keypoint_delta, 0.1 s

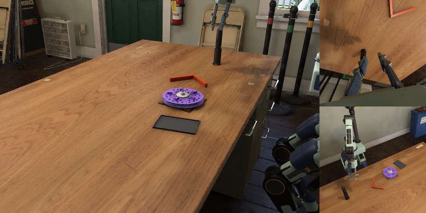R 285 274 1538, -12 96 27, -94 -3 -34, 39. Base. Camera 509, 0 42 91, 100 -1 0

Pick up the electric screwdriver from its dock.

R510482549515506487505508470 B500500500
